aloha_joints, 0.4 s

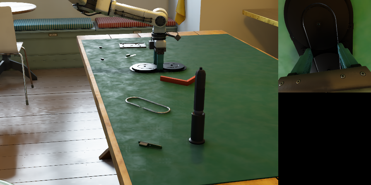R joints -36 68 100 80 110 77 -10, 913 3 20, 0 0 -100, -62 -78 0, 65. Torso joints 436. Base. Camera -572 -1233 578, 69 63 -34, 68 -74 0
[-0.631, 1.185, 1.746, 1.393, 1.927, 1.347, -0.168, 0.69, 0.436, 0.000, 0.000, 0.000]

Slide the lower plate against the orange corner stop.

[-0.623, 1.196, 1.775, 1.429, 1.923, 1.333, -0.020, 0.66, 0.436, 0.000, 0.000, 0.000]
